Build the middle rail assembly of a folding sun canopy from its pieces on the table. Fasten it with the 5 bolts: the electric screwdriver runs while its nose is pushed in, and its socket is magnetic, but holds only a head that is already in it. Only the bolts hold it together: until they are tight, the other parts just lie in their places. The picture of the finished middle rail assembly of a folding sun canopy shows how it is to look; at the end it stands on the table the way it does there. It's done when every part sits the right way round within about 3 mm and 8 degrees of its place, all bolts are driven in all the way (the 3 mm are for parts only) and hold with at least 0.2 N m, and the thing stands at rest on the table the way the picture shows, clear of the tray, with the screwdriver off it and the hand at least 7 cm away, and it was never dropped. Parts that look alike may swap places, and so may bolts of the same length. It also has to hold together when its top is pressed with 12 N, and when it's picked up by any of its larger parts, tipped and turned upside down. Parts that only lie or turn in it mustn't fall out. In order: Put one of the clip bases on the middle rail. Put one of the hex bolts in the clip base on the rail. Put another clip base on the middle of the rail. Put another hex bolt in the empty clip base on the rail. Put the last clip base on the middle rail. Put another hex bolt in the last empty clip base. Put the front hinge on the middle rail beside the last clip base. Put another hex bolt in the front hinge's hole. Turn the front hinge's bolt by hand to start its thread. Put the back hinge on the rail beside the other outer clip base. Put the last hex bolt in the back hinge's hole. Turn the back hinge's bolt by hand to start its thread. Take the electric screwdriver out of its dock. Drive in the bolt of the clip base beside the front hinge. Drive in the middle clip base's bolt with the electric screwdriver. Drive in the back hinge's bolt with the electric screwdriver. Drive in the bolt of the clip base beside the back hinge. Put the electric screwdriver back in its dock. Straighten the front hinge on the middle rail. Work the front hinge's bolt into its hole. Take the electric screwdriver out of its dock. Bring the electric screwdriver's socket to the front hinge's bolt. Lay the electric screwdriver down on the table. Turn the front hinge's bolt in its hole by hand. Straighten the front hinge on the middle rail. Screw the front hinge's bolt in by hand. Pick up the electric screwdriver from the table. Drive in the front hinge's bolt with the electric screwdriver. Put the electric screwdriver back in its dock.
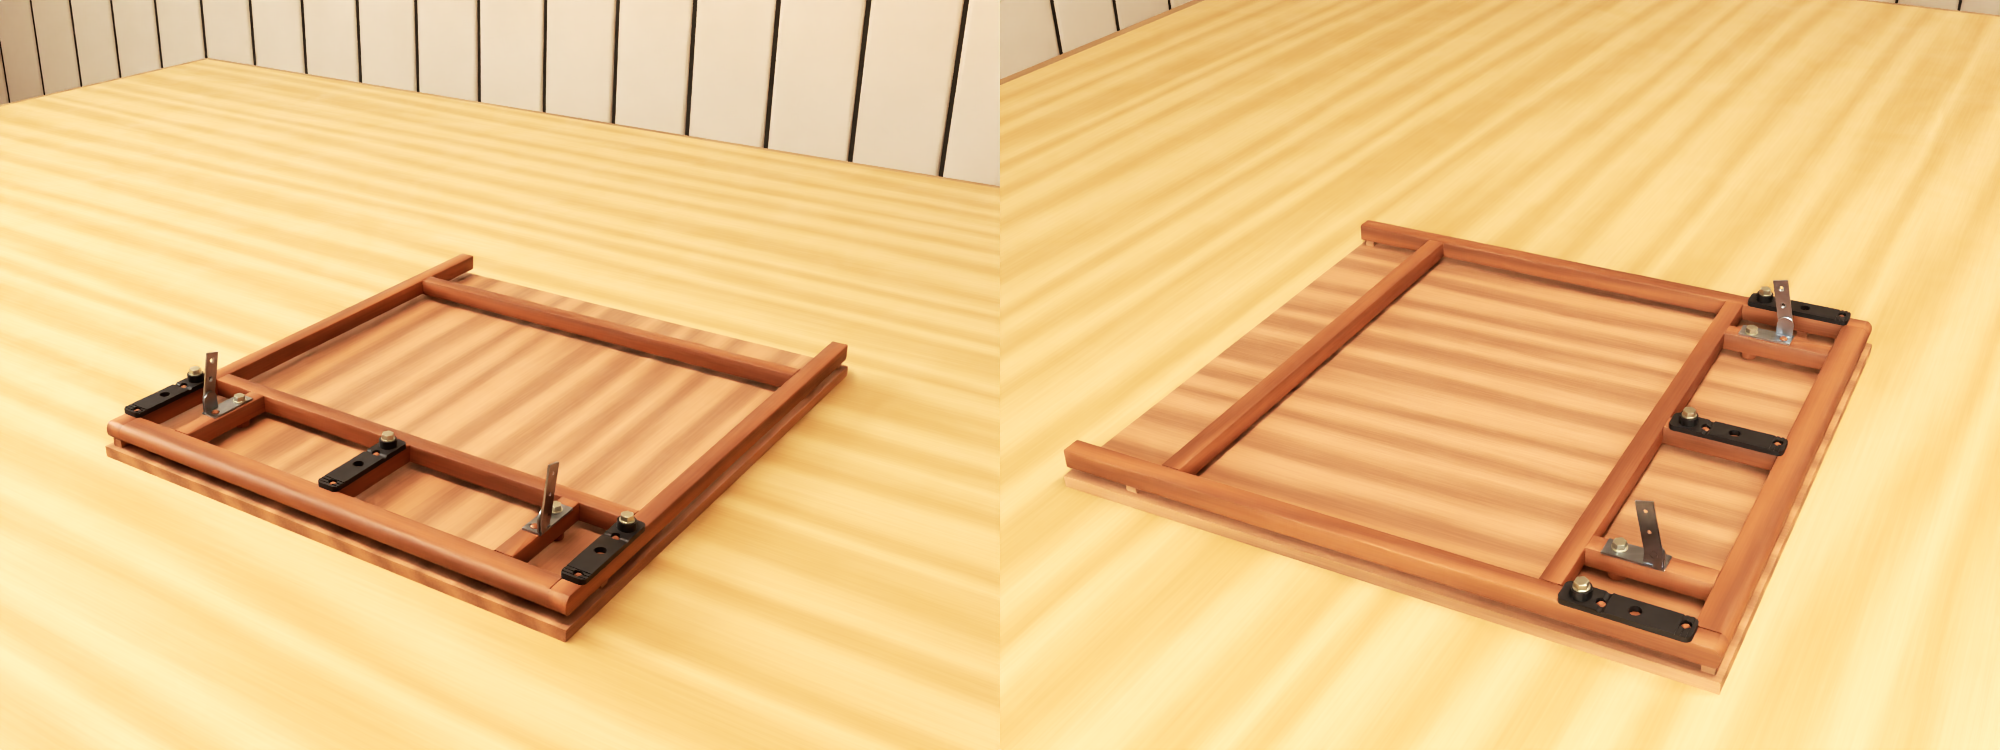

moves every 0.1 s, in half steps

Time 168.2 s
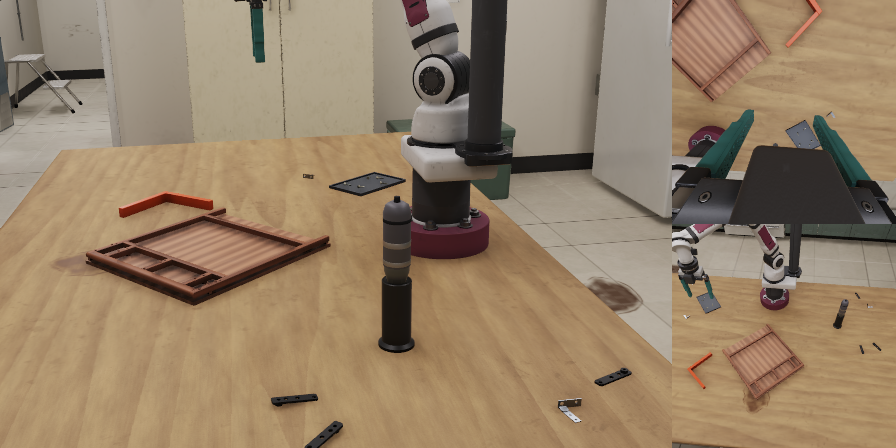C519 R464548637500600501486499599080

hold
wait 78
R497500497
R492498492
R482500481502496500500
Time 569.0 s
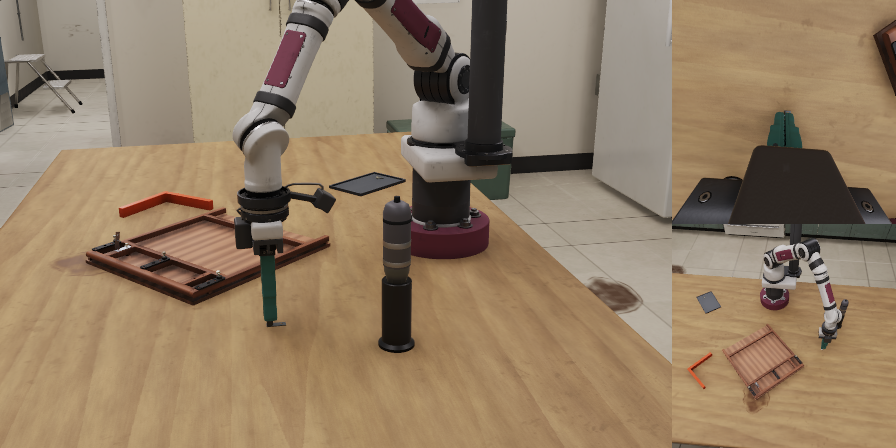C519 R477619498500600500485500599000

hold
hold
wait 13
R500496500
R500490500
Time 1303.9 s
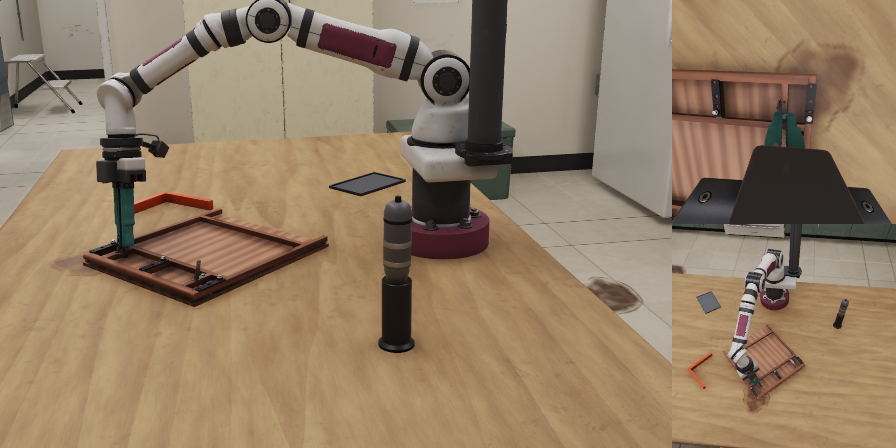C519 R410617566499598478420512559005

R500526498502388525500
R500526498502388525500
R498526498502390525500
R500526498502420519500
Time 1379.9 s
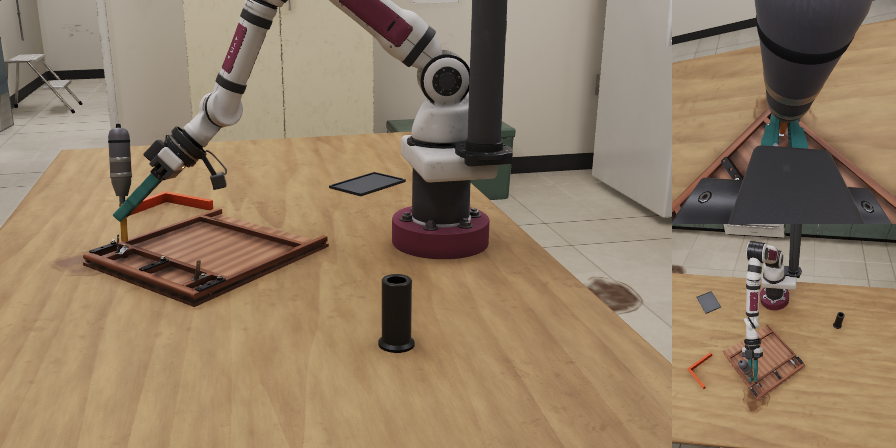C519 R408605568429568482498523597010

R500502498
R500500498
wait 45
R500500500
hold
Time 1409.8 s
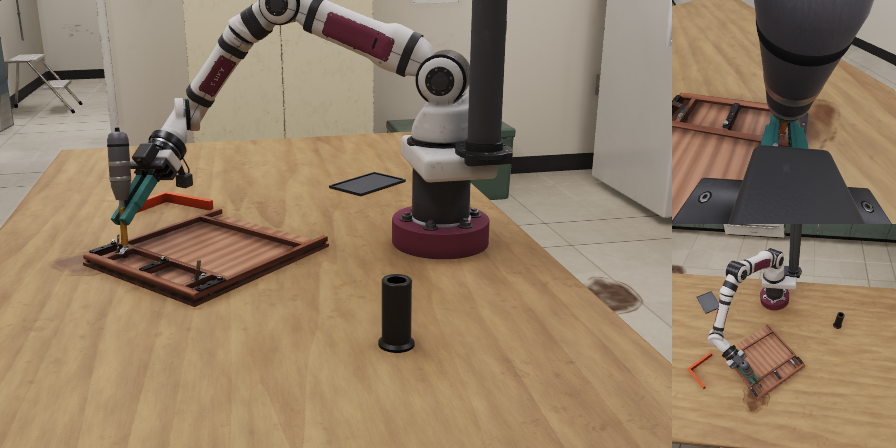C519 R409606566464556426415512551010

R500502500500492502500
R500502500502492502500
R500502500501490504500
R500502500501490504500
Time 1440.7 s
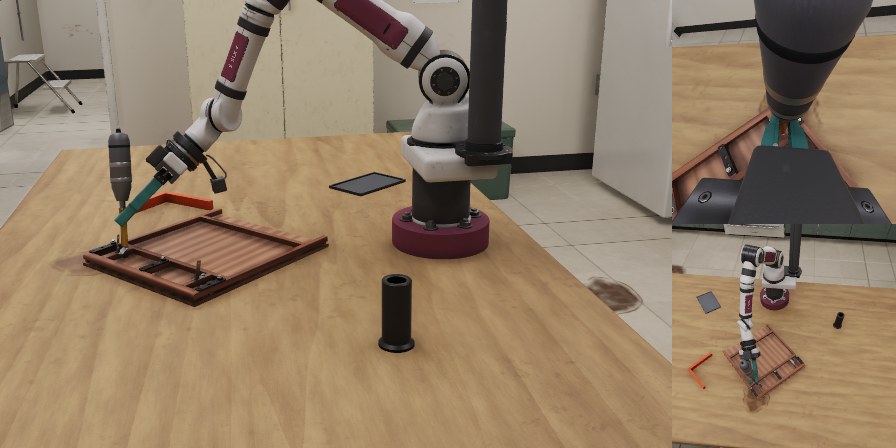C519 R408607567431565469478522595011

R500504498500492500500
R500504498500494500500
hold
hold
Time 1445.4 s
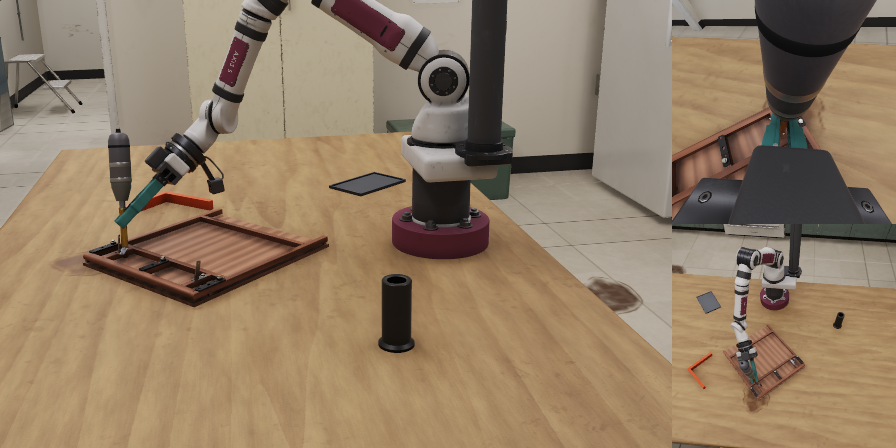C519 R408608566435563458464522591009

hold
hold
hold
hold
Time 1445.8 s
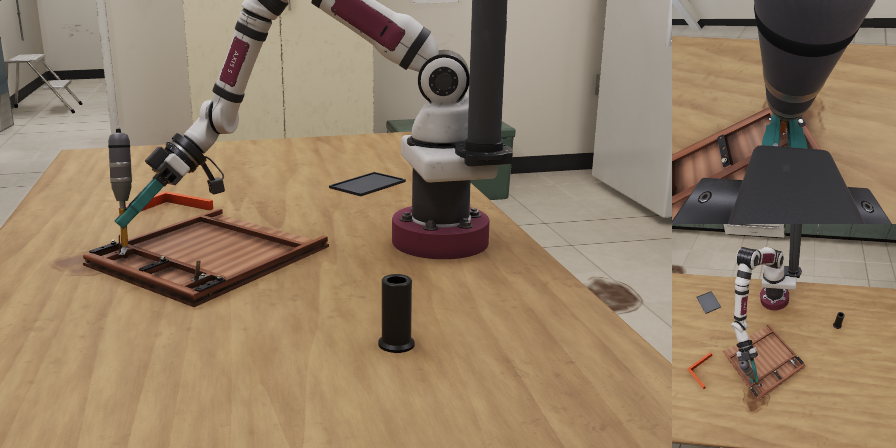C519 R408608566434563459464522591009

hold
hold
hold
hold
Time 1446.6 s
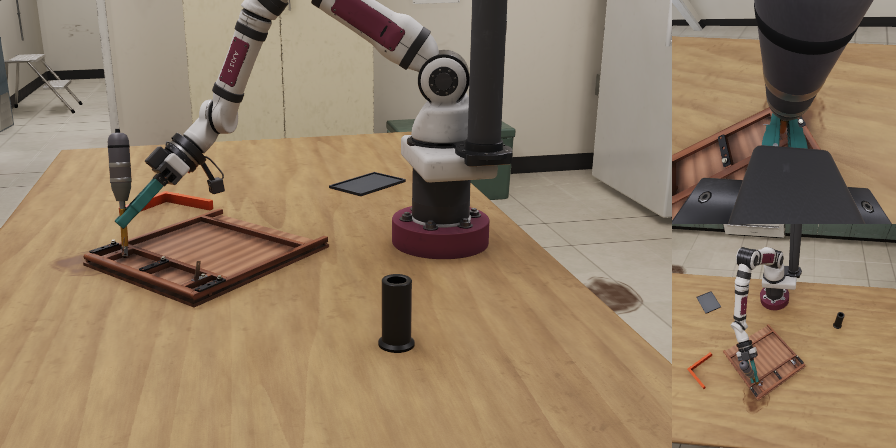C519 R408608566435563458464523591009

hold
hold
hold
hold
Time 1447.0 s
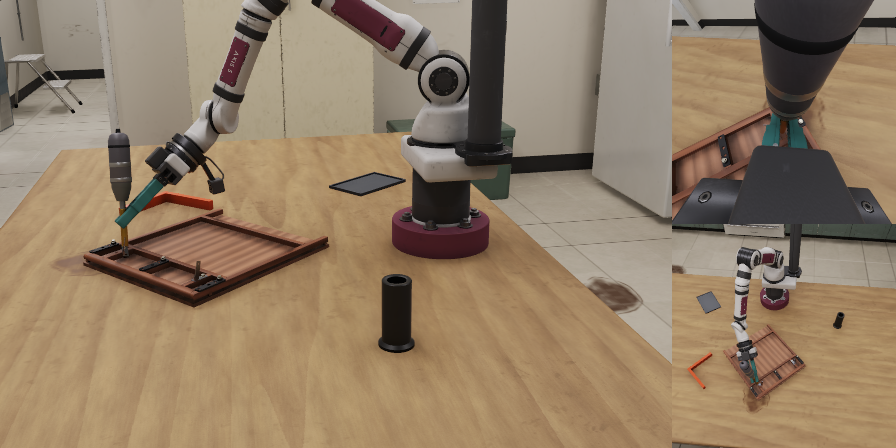C519 R408608566435563459464522591009

hold
hold
hold
hold
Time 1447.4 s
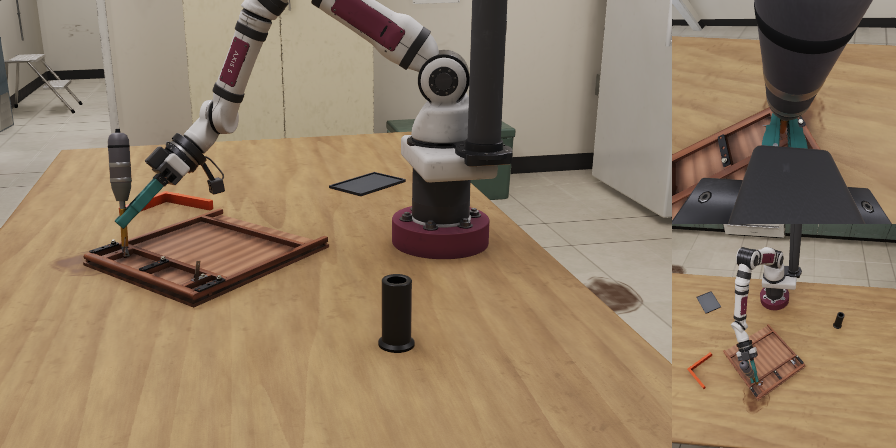C519 R408608566435563458464523591009

hold
hold
hold
hold
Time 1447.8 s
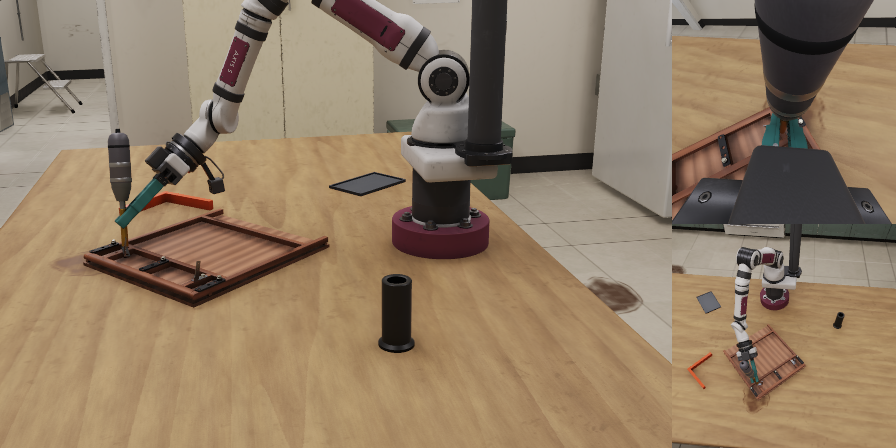C519 R408608566435563458464523591009

hold
hold
hold
hold
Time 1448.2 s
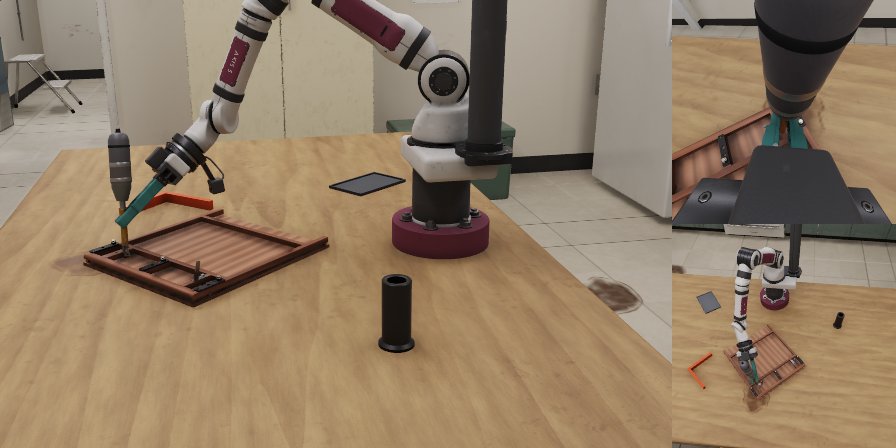C519 R408608566434563459464522591009

hold
hold
hold
hold
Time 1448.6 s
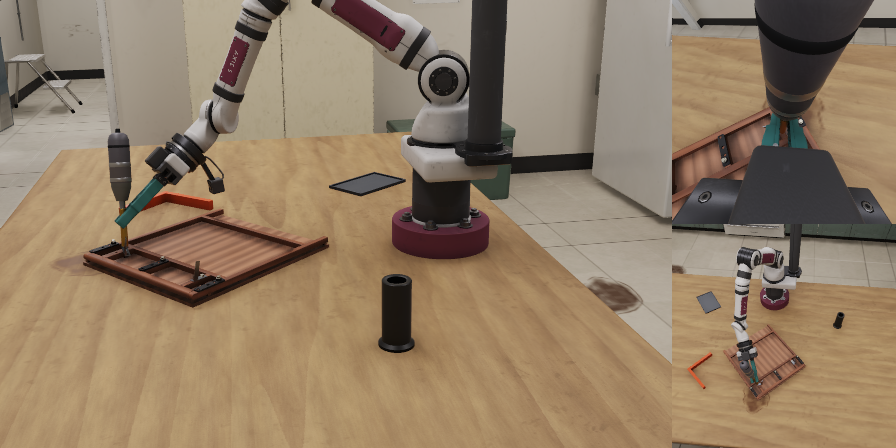C519 R408608566434563459464521591009

hold
hold
hold
hold
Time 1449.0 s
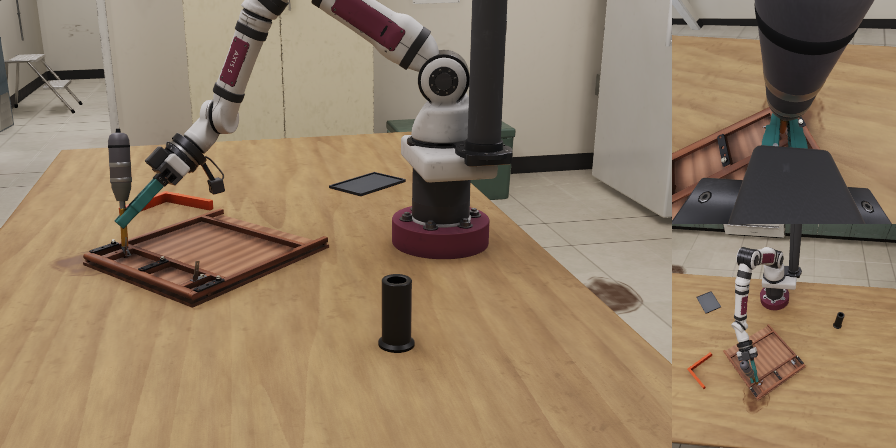C519 R408608566434563459464521591009

hold
hold
hold
hold
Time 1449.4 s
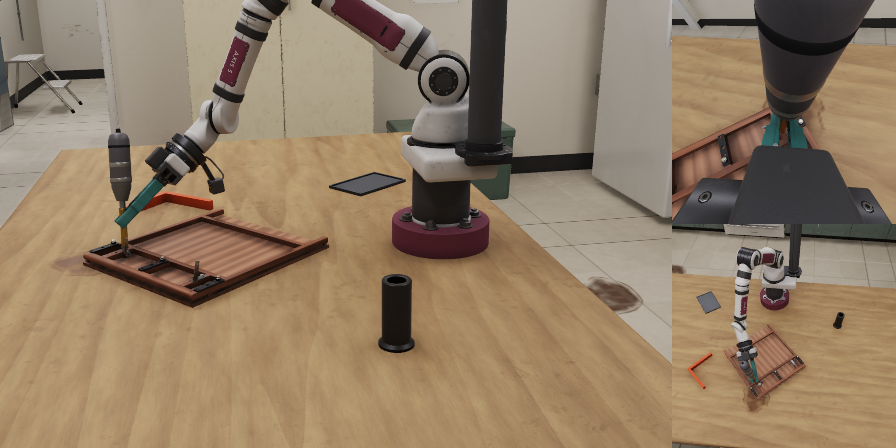C519 R408608566434563459464522591009

hold
hold
hold
hold
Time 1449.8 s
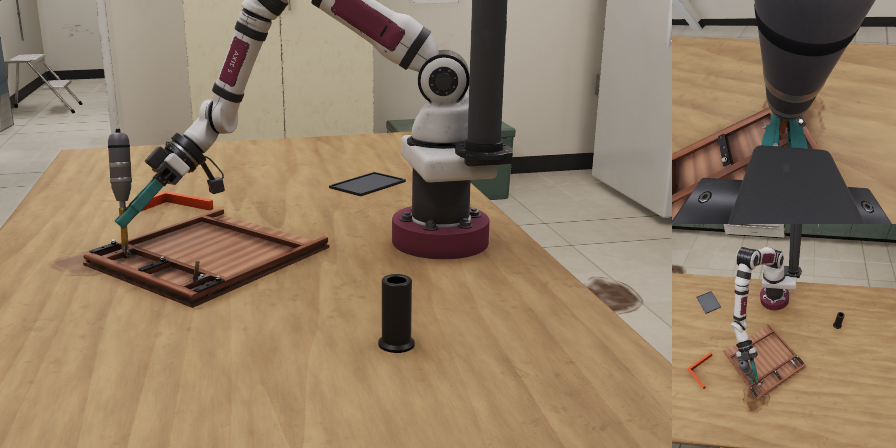C519 R408608566434563459464522591009

hold
hold
hold
hold
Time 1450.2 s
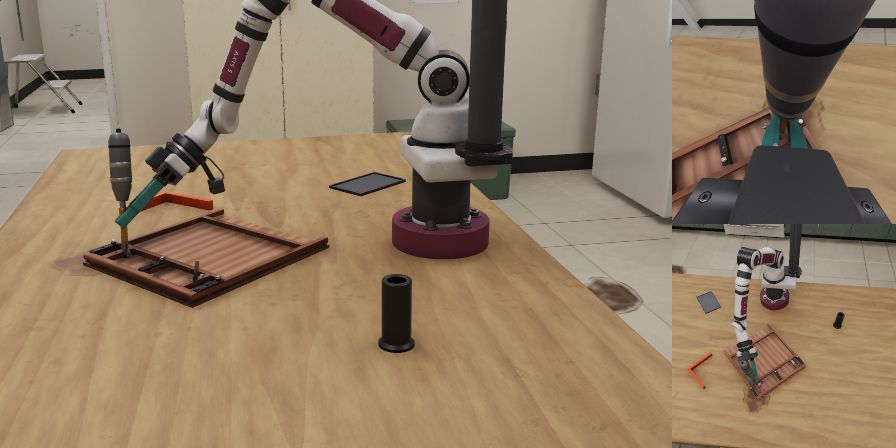C519 R408608566435563459464522591009

hold
hold
hold
hold
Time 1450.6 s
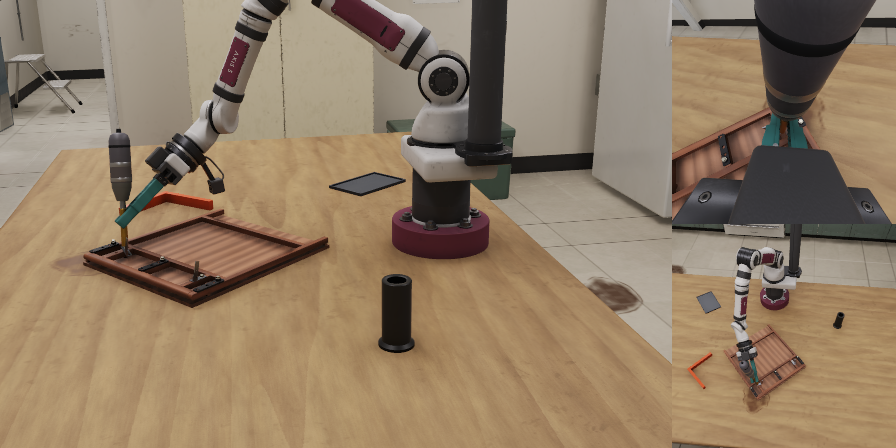C519 R408608566434563459464522591009

hold
hold
hold
hold
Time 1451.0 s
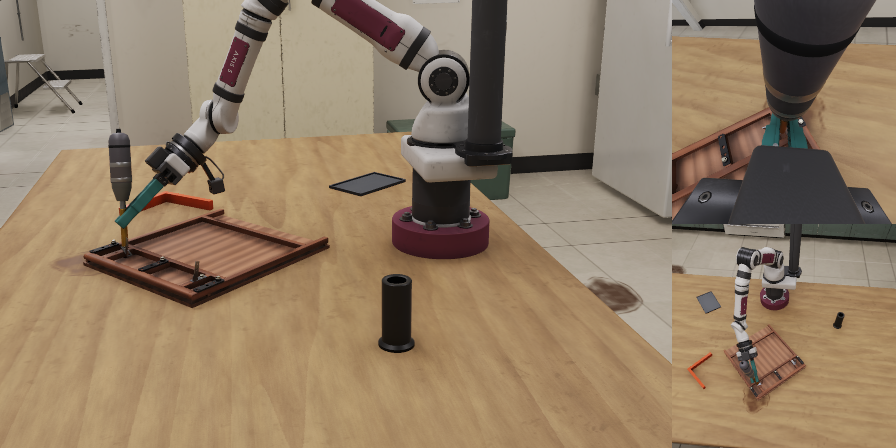C519 R408608566435563458464522591009

hold
hold
hold
hold
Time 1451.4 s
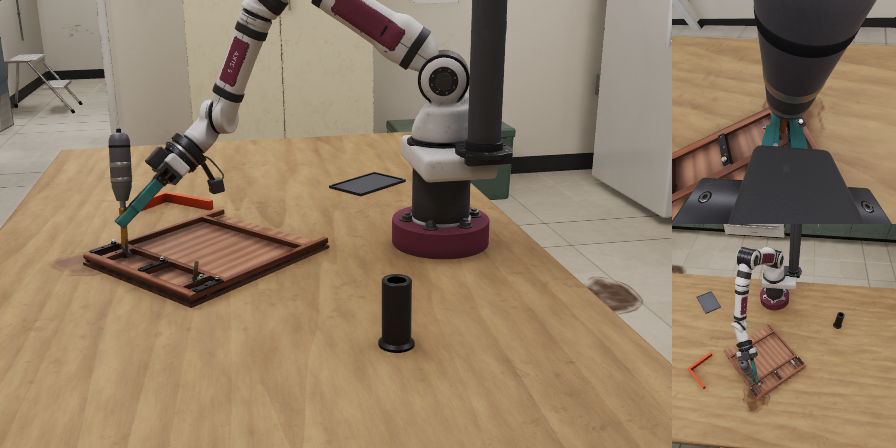C519 R408608566435563459464522591009

hold
hold
hold
hold
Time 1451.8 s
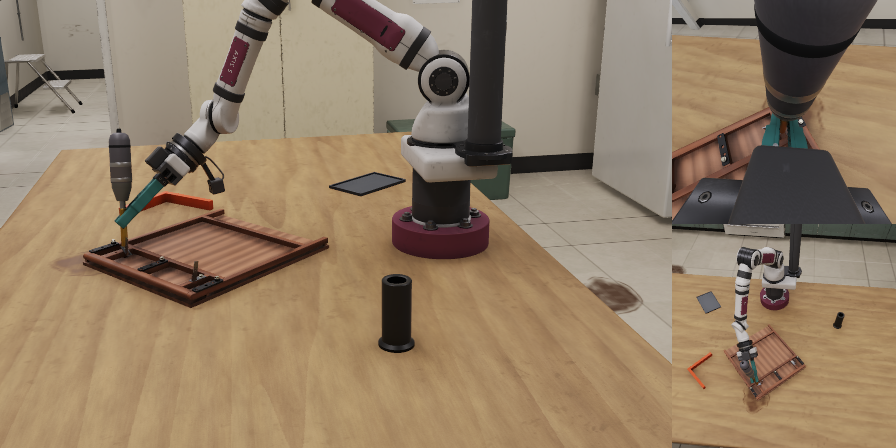C519 R408608566434563460464520591009

hold
hold
hold
hold
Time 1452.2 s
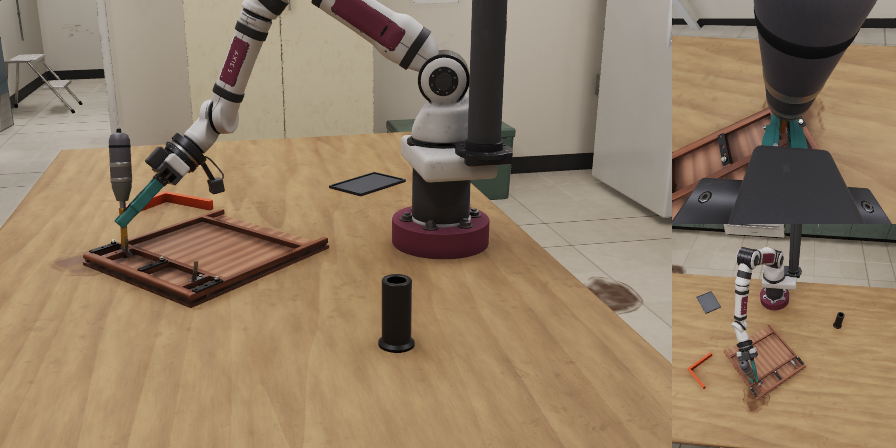C519 R408608566435563459464522591009

hold
hold
hold
hold
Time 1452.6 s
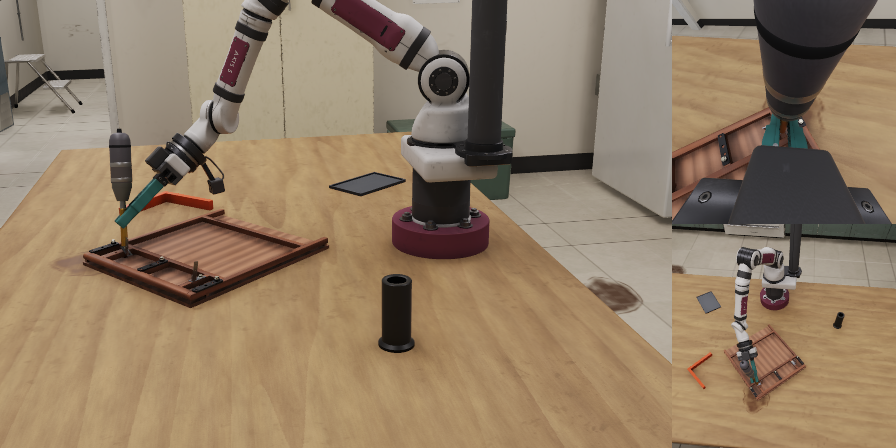C519 R408608566434563459464522591009

hold
hold
hold
hold
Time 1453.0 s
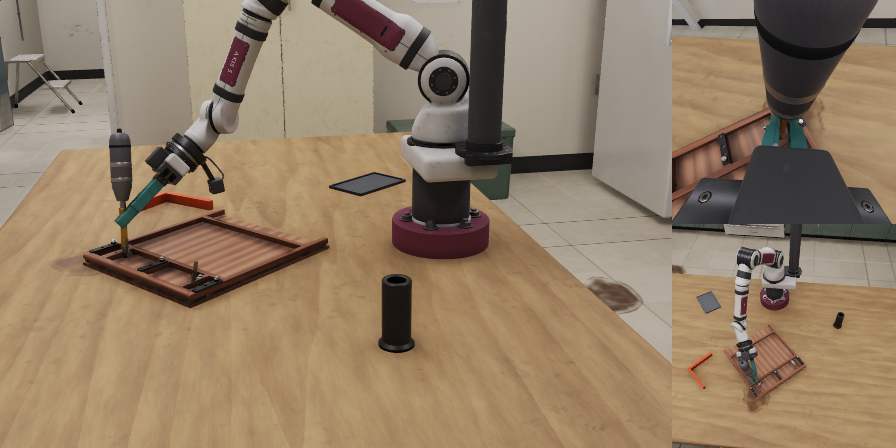C519 R408608566434563459464522591009

hold
hold
hold
hold
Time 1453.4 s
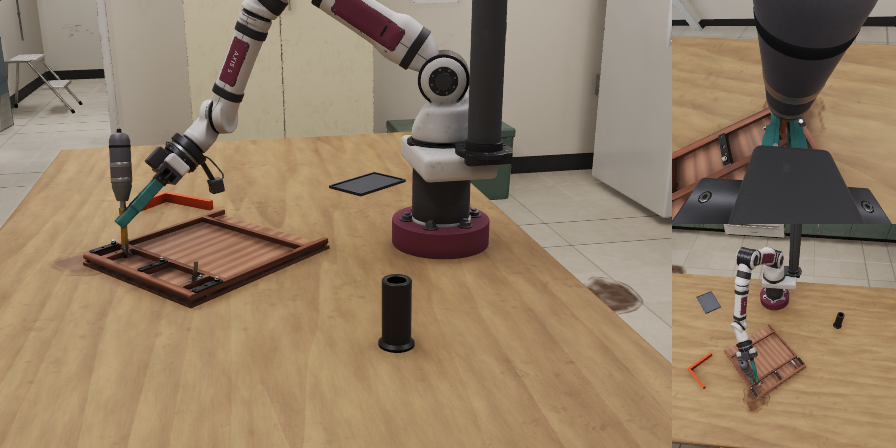C519 R408608566435563458464523591009

hold
hold
hold
hold
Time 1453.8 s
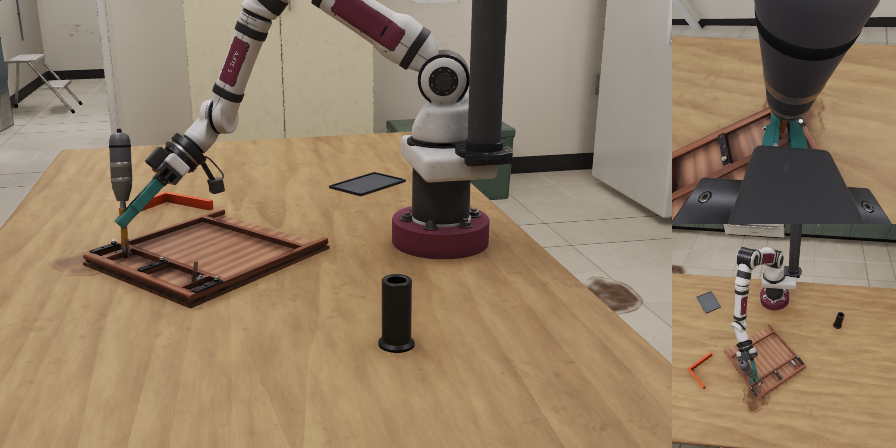C519 R408608566434563459464522591009

hold
hold
hold
hold
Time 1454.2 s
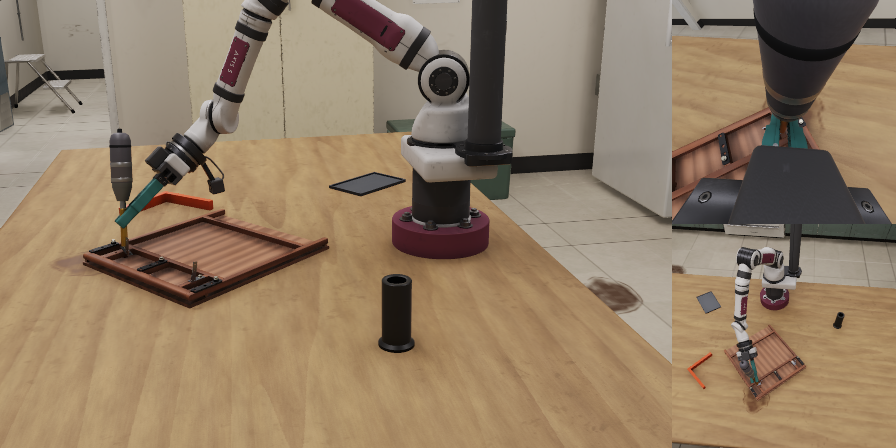C519 R408608566434563459464522591009

hold
hold
hold
hold
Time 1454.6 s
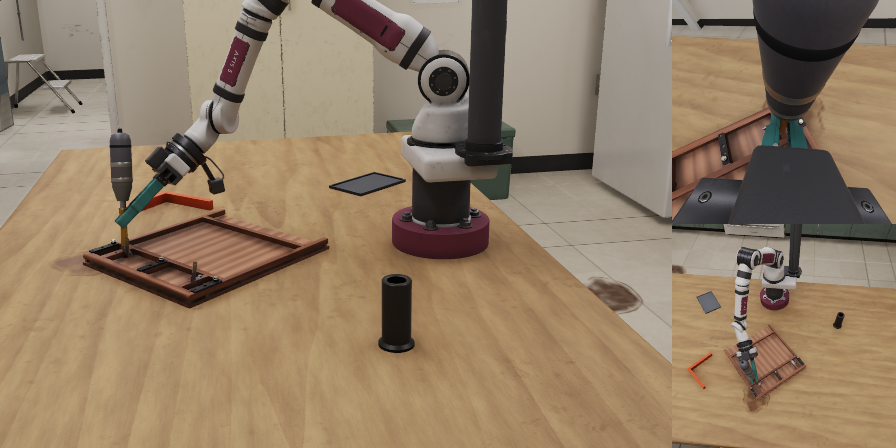C519 R408608566434563459464522591009

hold
hold
hold
hold
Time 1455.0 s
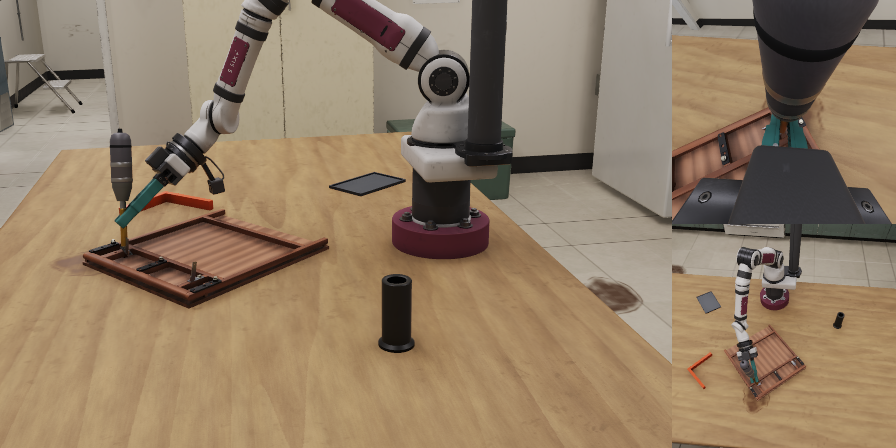C519 R408608566434563459464521591009

hold
hold
hold
hold
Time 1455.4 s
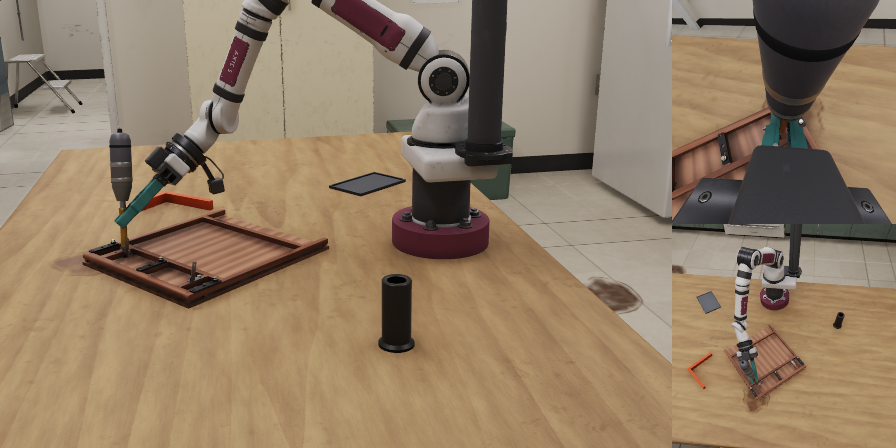C519 R408608566434563459464521591009

hold
hold
hold
hold
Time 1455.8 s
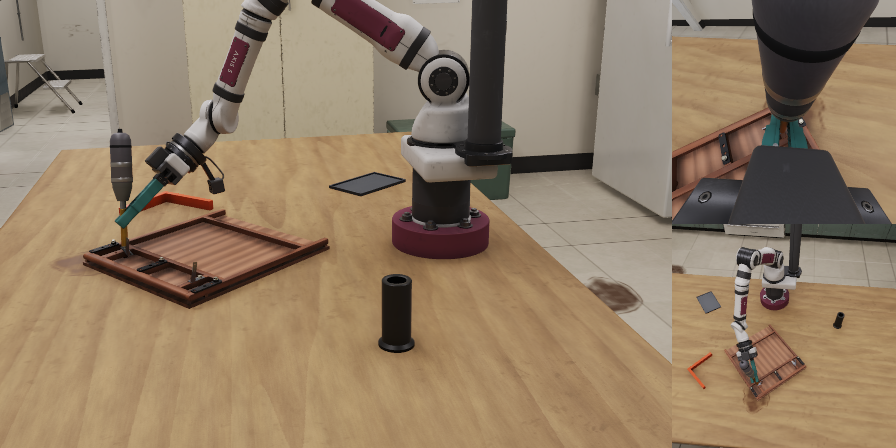C519 R408608566434563459464522591009

hold
hold
hold
hold
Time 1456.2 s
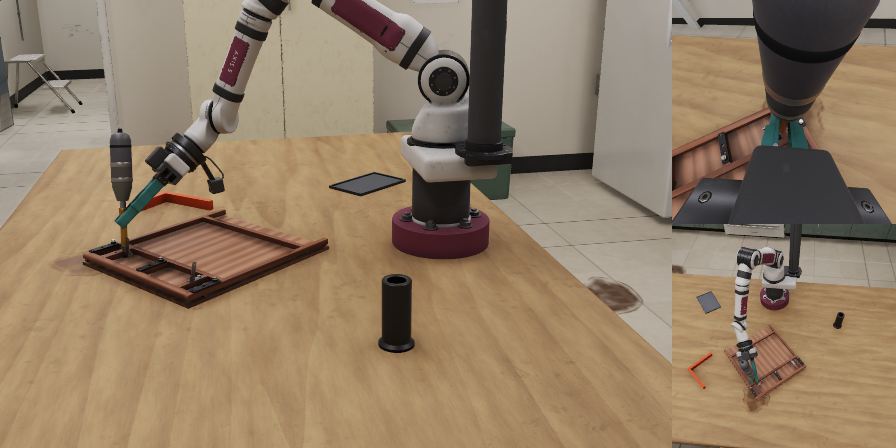C519 R408608566434563459464521591010

hold
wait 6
R498500500500502500500
R498500500500506498500
R498500500498510498500
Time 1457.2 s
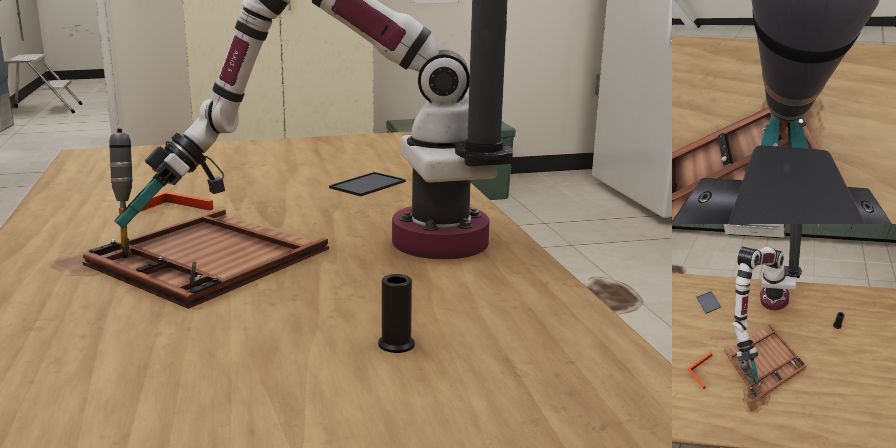C519 R408608566434564461467521592010

R500500500498510498500
R500500500498506498500
R500500502502504500500
hold
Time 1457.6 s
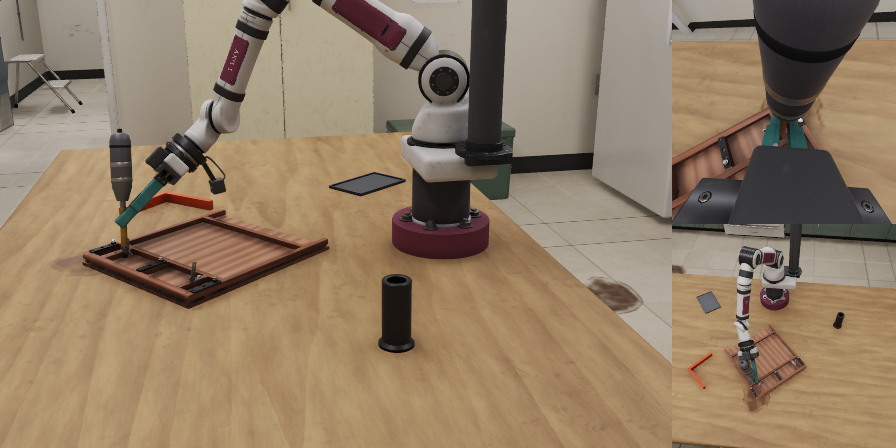C519 R408608566432564464471522593009

hold
hold
hold
R500500500
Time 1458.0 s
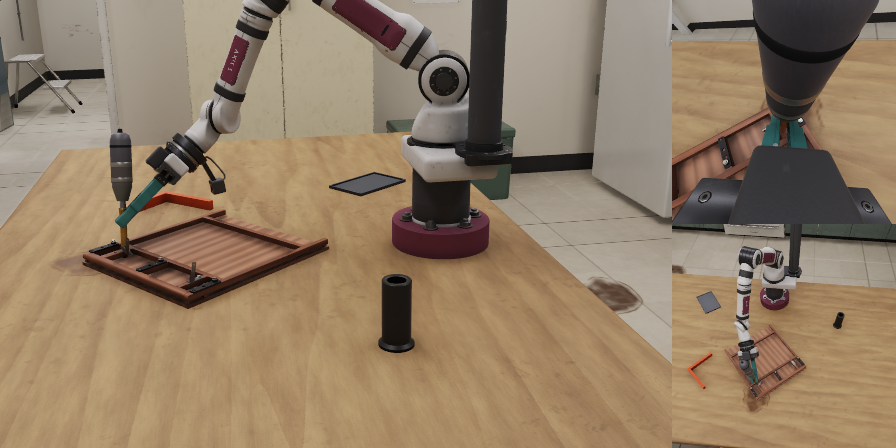C519 R408608566433564463471523593009

hold
hold
hold
hold
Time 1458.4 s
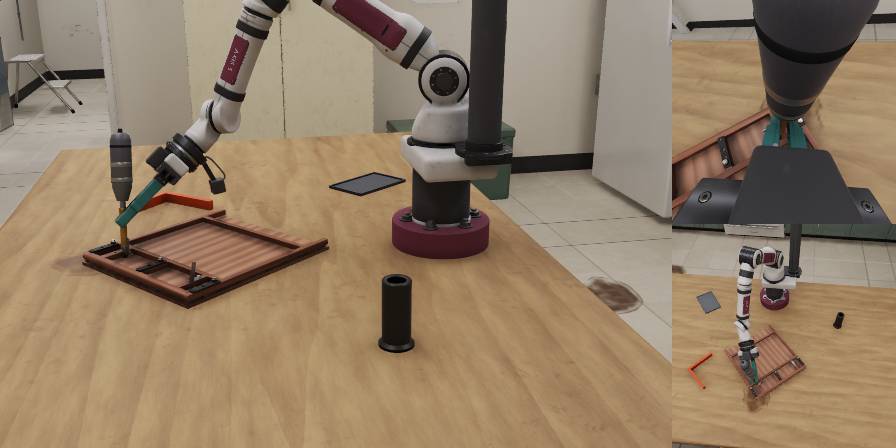C519 R408608566433564464471522593009

hold
hold
hold
hold
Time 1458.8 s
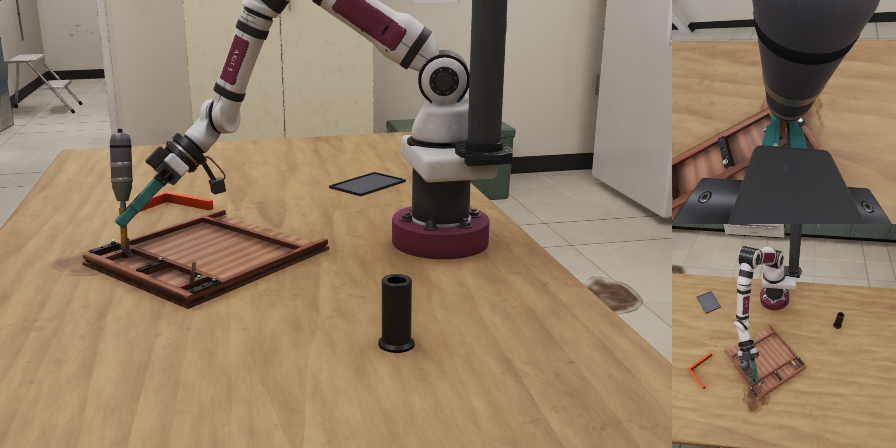C519 R408608566433564463471523593009

hold
hold
hold
hold
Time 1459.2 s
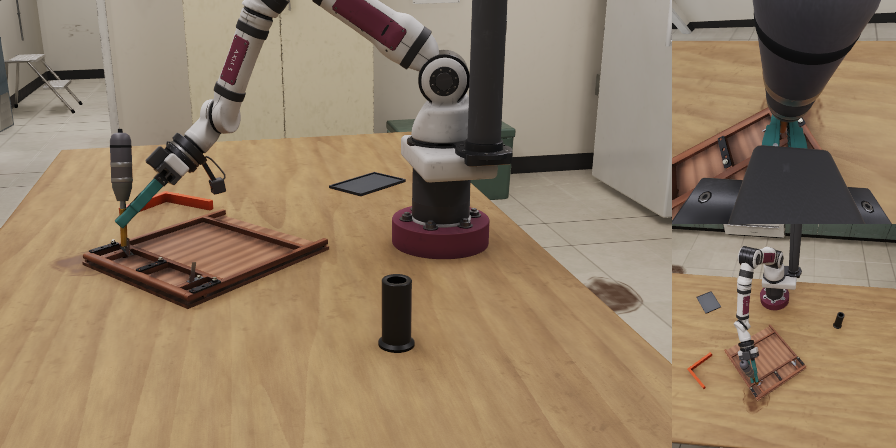C519 R408608566433564463471522593009

hold
hold
hold
hold
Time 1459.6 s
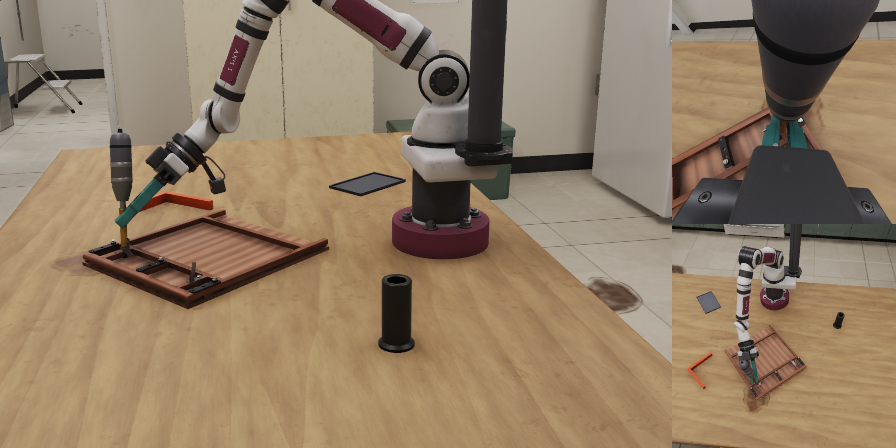C519 R408608566433564463470523593009

hold
hold
hold
hold
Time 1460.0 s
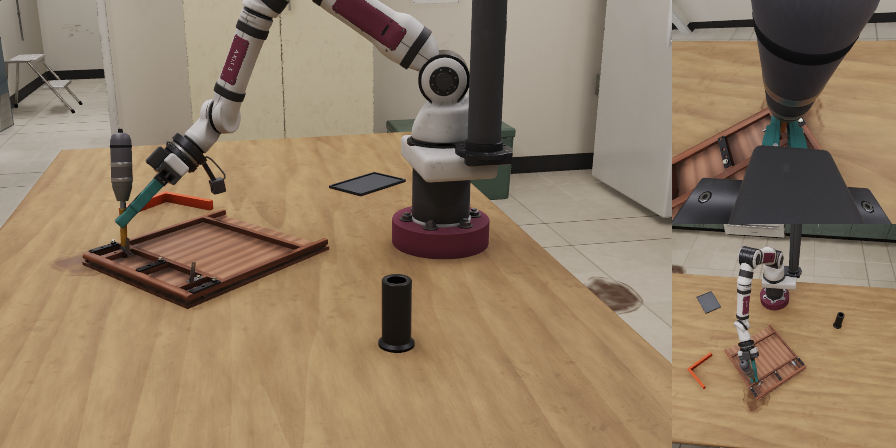C519 R408608566433564463471523593009

hold
hold
hold
hold
